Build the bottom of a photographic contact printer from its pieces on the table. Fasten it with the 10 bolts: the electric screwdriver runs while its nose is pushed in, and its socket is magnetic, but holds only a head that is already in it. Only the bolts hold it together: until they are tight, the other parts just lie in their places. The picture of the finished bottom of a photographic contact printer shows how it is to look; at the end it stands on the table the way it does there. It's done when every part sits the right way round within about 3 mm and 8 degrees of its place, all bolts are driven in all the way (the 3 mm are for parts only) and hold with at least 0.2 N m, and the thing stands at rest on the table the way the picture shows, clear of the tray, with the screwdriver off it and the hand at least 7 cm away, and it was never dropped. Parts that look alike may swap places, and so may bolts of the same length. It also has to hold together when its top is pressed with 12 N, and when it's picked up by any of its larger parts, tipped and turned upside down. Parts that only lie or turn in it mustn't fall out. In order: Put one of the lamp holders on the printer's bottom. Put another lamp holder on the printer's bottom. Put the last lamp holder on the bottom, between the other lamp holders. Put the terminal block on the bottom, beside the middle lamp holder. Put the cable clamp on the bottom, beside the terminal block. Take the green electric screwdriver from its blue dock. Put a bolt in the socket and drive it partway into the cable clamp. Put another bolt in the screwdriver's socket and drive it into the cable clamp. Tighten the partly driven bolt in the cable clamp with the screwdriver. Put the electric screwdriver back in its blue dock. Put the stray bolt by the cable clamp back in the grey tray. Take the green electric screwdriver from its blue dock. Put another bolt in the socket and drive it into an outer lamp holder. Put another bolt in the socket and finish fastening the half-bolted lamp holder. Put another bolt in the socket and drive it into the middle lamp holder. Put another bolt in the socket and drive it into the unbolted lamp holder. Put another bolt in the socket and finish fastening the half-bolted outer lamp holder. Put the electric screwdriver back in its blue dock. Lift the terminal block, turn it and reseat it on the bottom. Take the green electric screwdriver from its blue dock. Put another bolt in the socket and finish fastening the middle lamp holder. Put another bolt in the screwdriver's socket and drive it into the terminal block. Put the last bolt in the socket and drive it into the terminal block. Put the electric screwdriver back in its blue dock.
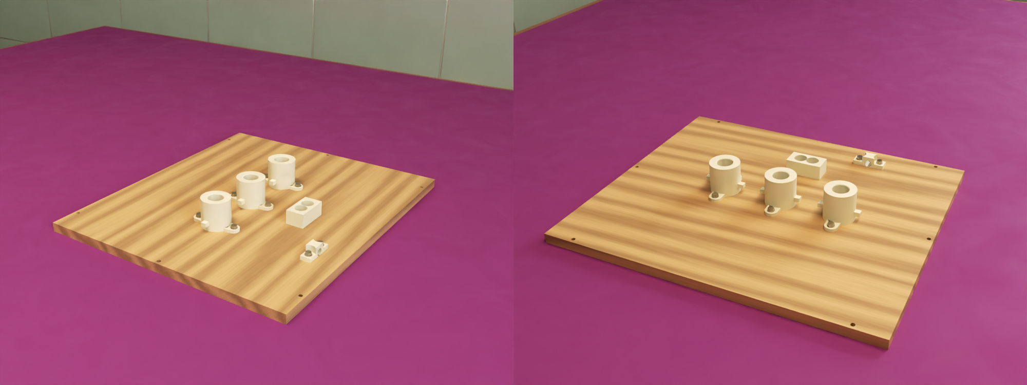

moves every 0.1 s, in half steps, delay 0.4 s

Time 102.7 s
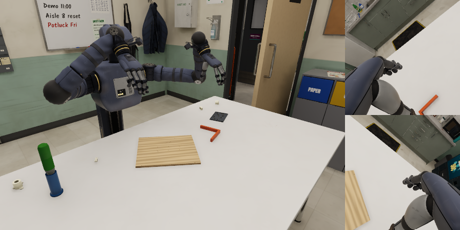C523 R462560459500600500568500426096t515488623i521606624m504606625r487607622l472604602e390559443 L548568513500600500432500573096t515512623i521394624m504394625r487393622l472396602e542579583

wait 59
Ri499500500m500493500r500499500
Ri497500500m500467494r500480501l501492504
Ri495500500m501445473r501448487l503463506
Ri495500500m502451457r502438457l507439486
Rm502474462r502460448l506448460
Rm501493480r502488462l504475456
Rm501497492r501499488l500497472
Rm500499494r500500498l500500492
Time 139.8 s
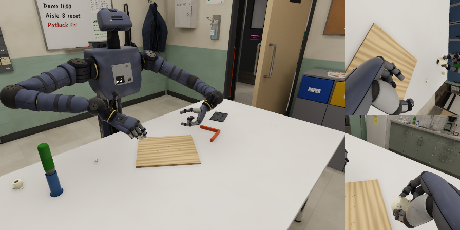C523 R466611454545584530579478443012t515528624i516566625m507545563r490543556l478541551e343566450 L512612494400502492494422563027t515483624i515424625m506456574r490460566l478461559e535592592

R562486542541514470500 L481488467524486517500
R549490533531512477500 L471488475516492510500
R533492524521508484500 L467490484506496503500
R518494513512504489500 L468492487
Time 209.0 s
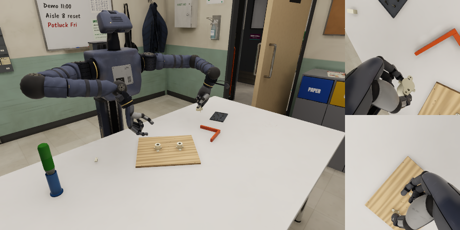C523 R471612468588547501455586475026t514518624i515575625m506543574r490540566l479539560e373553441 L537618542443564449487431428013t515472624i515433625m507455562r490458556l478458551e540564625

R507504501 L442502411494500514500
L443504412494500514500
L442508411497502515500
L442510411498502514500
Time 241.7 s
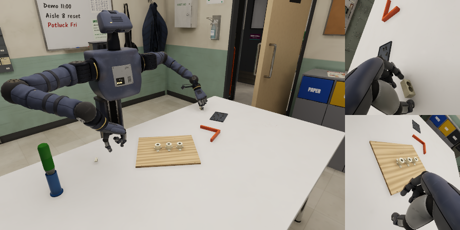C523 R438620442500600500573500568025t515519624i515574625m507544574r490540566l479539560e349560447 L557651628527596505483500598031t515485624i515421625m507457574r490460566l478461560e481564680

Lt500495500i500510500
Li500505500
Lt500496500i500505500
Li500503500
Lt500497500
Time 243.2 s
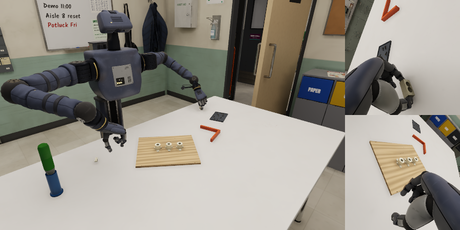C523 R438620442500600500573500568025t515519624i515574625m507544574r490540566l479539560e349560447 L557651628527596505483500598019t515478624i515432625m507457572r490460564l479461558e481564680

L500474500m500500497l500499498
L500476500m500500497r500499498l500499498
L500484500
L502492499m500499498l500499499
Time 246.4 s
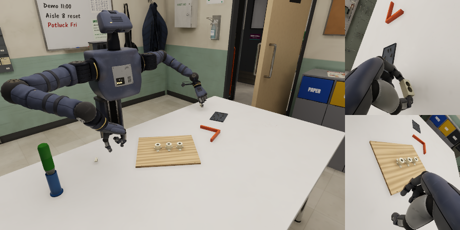C523 R438620442500600500573500568025t515519624i515574625m507544574r490540566l479539560e349560447 L557645628527596505483500598019t515477624i515432625m507455563r490457556l478458551e480562680

R562482542506494490500t500502500i500498500 L515480425510488515500
R573476550508492489500t500506499i500494499m500500499r500500499l500500499 L518478405508486516500
R580472555511490487500t501510499i501490499m500500497r500500497l501500497e558500486 L517476394507482517500
R581474557511490486500t500499500i500501500m500500501r500500501l501500500 L510474393505480513500e572502460
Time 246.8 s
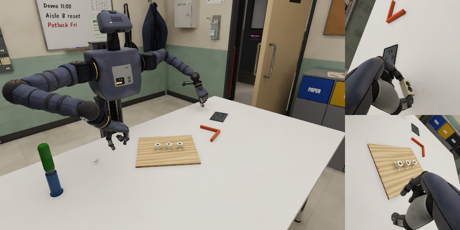C523 R442618445503600502572497569025t515519624i515574625m507544574r490540566l479539560e351560446 L558644624523597507480497598019t516477624i515432625m507455563r490457556l478458551e484559679

R581478560511490486500t499496501r500500501l500500501 L502474395501480511500
R580478562511490487500t499495501r500500502e568508492 L495474395497480508500
R581474561511490486500t500499500i500501500 L490474395495480507500e550522463
R581478561509490486500e571508497 L489480396492480506500t501487497
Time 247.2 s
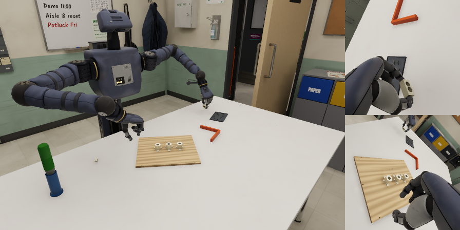C523 R459613456511599508567487573014t516526623i516567625m507544572r490540564l479539558e361561443 L561639604510598516470488595019t516478624i515432625m507455563r490457556l478458551e502549671

R581478561511490486500t500503500 L483484398489482506500
R582472559511490486500t500507499i500495499m500500499r500500499l500500499 L480480400486482507500
R580476555511490486500t501510499i501491499m500500497r500500497l501500497e577512510 L473482401484482508500e542510456
R577484553510492488500t501511498i501489498 L470482403480482508500
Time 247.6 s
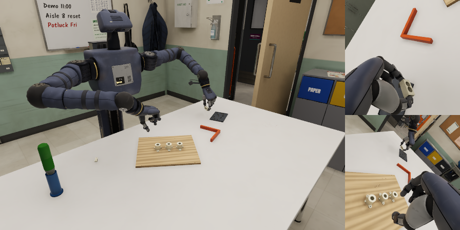C523 R476609470519597517559475577022t515522624i515572625m507544574r490540566l478539560e375562441 L559634582502599515458487590019t516478624i515432625m507455563r490457556l478458551e514554664

R571494549508494489500t500495501i499503501m499500501r500500501l500500501 L465484403478484509500
R556510543505494493500l500500502 L462486405478484509500
R543520534503496494500m500500502 L457484405478484509500
R528530524l500500501e529518512 L457484408475484513500e532514449
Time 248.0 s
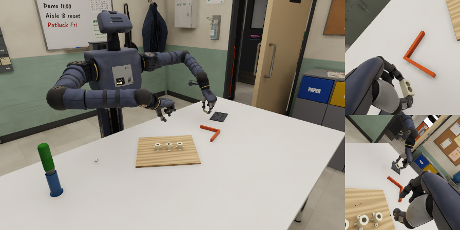C523 R494603482527593526550464579010t516530623i516566624m507544572r490540564l479539558e392565442 L554630560495600504447494584019t516477624i515432625m507455563r490457556l478458551e523559655

R516532514 L454484411474484516500t500488497
R510522506 L448482412472484519500
R505514504 L441484418471486522500
L440484423467486524500
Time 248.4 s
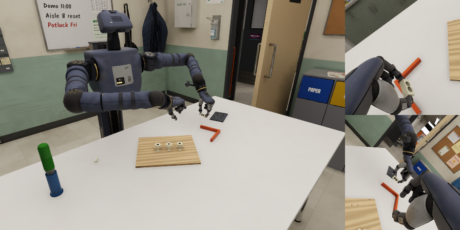C523 R506606491530590530545459579018t515524624i515570625m506544574r490540566l479539559e404570446 L546627539489599487437503578019t516477624i515432625m507455563r490457556l478458551e531563645

L436484425466486526500
L436486425467486528500i501511498
L439488426468486526500
L445492434472488524500
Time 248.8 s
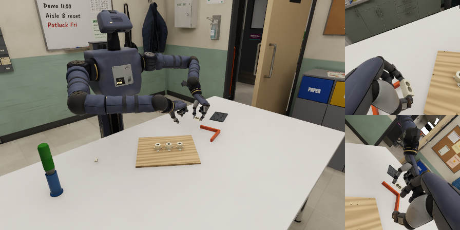C523 R508610492530590530546458579019t515523624i515570625m506544574r490540566l479539560e407572447 L534623520478591466428508569019t515477624i515432625m507455563r490457556l478458551e536567634

L456494446476490519500i502512497e498548458
L471498461482492514500
L481498476488494508500
hold
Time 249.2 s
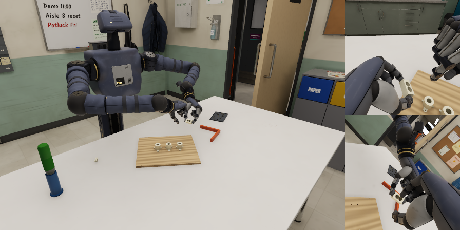C523 R508610493530590530546458579019t515523624i515570625m506544574r490540566l479539560e407573447 L521620503466575443420509559019t515477624i515431625m507455563r490457556l478458551e539576624

hold
L500500500t501488498
hold
hold
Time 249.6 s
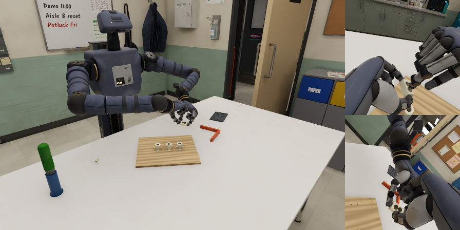C523 R508610492530590530546458579019t515523624i515570625m506544574r490540566l479539560e407573447 L515619495463565434416508554018t515477624i515432625m507455563r490457556l478458551e538584617

hold
hold
hold
hold
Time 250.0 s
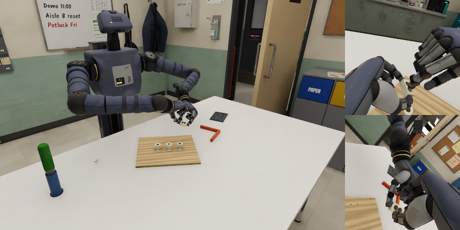C523 R508610492530590530546459579019t515523624i515570625m506544574r490540566l479539560e407573447 L515619495463565433416508554019t515477624i515432625m507455563r490457556l478458551e538585617

R500502500
R503506501502500499500
R505510502503502501500
R506514503504502503500
R507518505503502501500
R510522506503502501500
R510520506503502501500
R507516505
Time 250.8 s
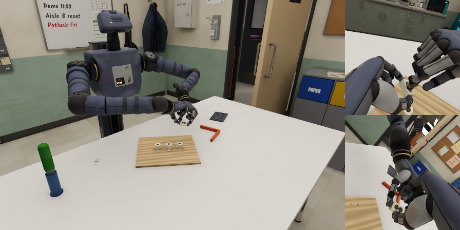C523 R508611493530590531546458578019t515523624i515570625m506544574r490540566l479539560e407574448 L515619495463565433416508554019t515477624i515432625m507455563r490457556l478458551e538585617

R505512504 Li501511497
R503508501
hold
R500500500
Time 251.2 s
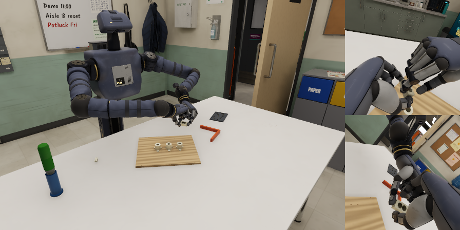C523 R510616494530590532547457577019t515523624i515570625m506544574r490540566l479539560e409577449 L515619495463565433416508554019t515477624i515432625m507455563r490457556l478458551e538585617

Rt500505500i500496500
Rt500506500i501490500
Rt500506500i500495500
Rt500505500i500494500
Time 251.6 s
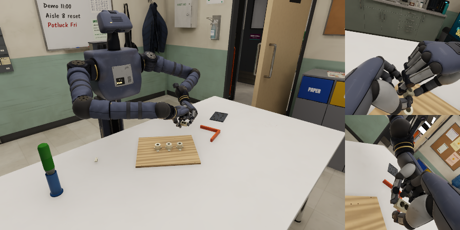C523 R511617494530590533547456576019t515523624i515570625m506544574r490540566l479539560e410578450 L515619495463565433416508554019t515477624i515432625m507455563r490457556l478458551e538585617

Rt500504500
Rt499500500i500499500
Rt500505498i501495498m500500499r500500499l500500499
Rt501510497i502490497m500500497r500500497l501500497
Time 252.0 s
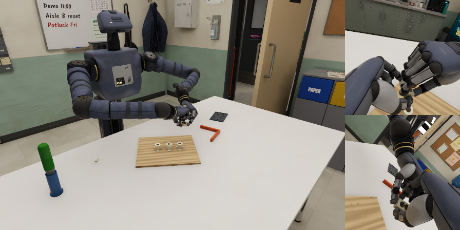C523 R511617494530590533547456576010t515529624i515563626m506544574r490540566l479539560e410578450 L515619495463565433416508554019t515477624i515432625m507455563r490457556l478458551e538585617

Rt501512496i502488496
Rm500500497r500500497l501501497
Rt501512497i502488496m500500497r500500497l501501497
Rm500500497
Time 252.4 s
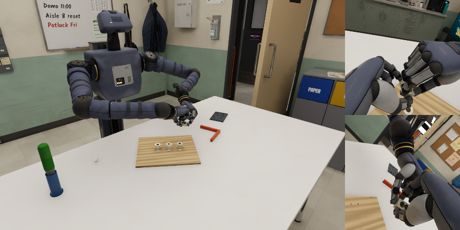C523 R511617494530590533547456576007t515531624i516561625m507544574r490540565l478539559e410578450 L515619495463565433416508554019t516477624i515432625m507455563r490457556l478458551e538585617

Rm500500497r500500497l500500498
Ri501488496m500500497l500500498 Li502511498
Rm500500497r500501497l500500498
Rm500500497l500501498
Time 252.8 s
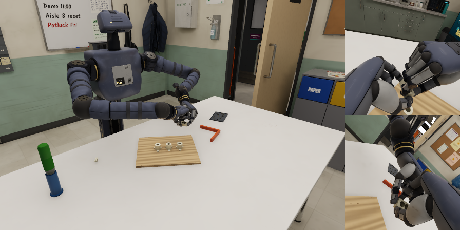C523 R511617494530590533547456576006t515532624i516561625m507544569r490540561l479540555e410578450 L515619495463565433416508554019t516477624i515432625m507455563r490457556l478458551e538585617

Rm500500497 Lt500491498i501509498
Rm500501498r500501499 Lt500497499i500503499
Rl500501499 Lt500501500i500499500
Rm500501499r499501499 Lt500502500i500498500
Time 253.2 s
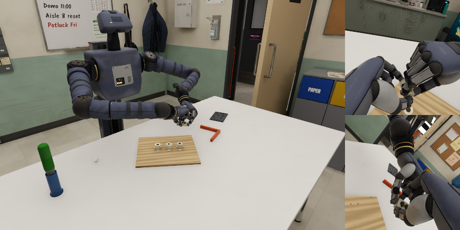C523 R511617494530590533548456576006t515532624i516561625m507544566r490540558l479540552e410578450 L515619495463565433416508554019t516477624i515431625m507455563r490457556l478458551e538585617

Rr499501499 Lt500503500i500497500
Lt500504500i500496500
Rr500501499 Lt500507500i500492500m500501505r500502504l500502504
Lt500505500m500502507r500501504l500501503
Lm499501508r500502507l501502506
Lm499500506r500500504l500500503
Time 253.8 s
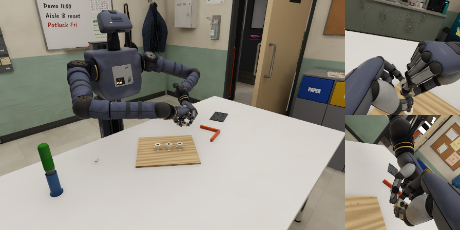C523 R511617494530590533547456576006t515532624i516561625m507545563r490542556l478542551e410578450 L515619495463565433416508554022t516480624i515429625m507455563r490457556l478458551e538585617

Lr500500503l500500503
L503496505m500499502r500500502l500500502
L506492511r500501503
L508484516m500500501r500500502
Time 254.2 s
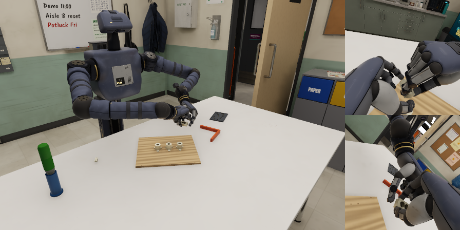C523 R511617494530590533547456576006t515532624i516561625m507545563r490543556l478542551e410578450 L515619495463565433416508554031t515485624i515421625m507457570r490459561l478460555e538585617

L511480521r500500501l501501501
L513478525
L513478525
L510482520
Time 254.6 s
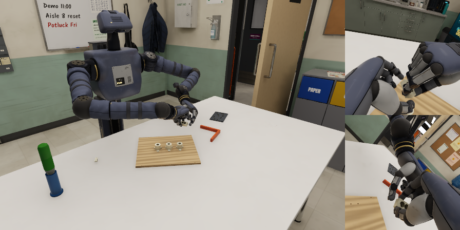C523 R511617494530590533547456576006t515532624i516561625m507545563r490543556l478542551e410578450 L515618496463565433416508554032t515486624i515421625m506456574r490459565l478460558e538584618

Rt502512496 L506486512
hold
hold
Rt501511497
